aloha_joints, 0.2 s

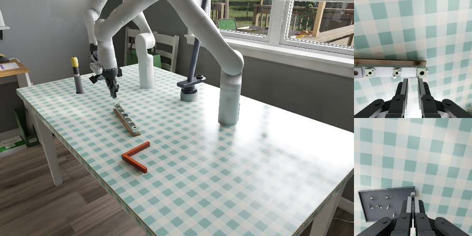R joints -81 28 -23 116 14 42 148, 220 -648 868, -1 5 -100, 99 15 -1, 2. L joints 50 43 12 82 -25 58 -20, 416 -100 876, -13 -17 -98, -11 -98 19, 15. Camera 980 1032 1339, -59 -68 -44, -76 65 -1
[0.878, 0.752, 0.215, 1.424, -0.437, 1.006, -0.356, 0.18, -1.407, 0.482, -0.393, 2.031, 0.247, 0.729, 2.582, 0.02]

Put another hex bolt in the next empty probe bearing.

[0.811, 0.737, 0.189, 1.433, -0.559, 1.019, -0.426, 0.18, -1.333, 0.417, -0.415, 2.073, 0.185, 0.771, 2.458, 0.00]
